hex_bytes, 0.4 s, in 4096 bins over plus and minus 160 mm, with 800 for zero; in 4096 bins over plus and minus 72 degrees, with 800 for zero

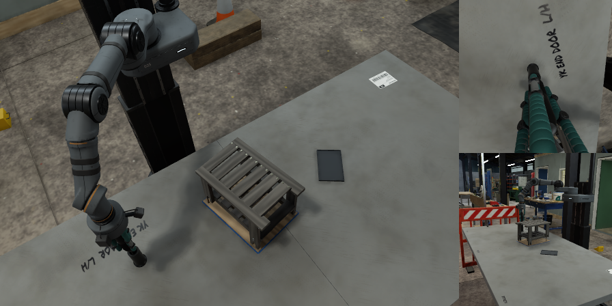R -421 1090 478, 1 100 0, -85 0 53, 37. Base. Camera 1242, -7 80 60, 100 8 0

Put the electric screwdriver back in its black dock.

8017FF832800800800D7B800800800
